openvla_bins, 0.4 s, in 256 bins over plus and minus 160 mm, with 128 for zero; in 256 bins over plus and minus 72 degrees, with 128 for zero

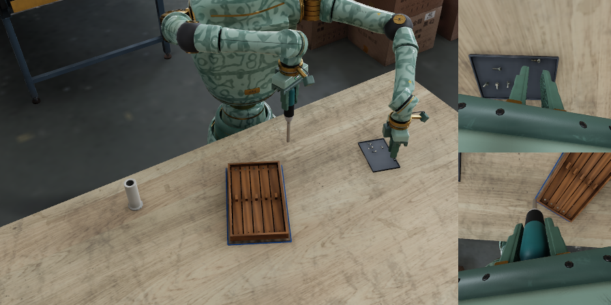R 182 -150 1685, 6 71 70, -70 53 -48, 31. L 550 -4 1879, 4 72 69, -1 69 -72, 19. Base. Camera 1374, -5 -72 -69

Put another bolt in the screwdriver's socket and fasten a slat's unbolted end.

152 102 102 128 128 128 0 127 130 128 127 114 115 44 128 128 128
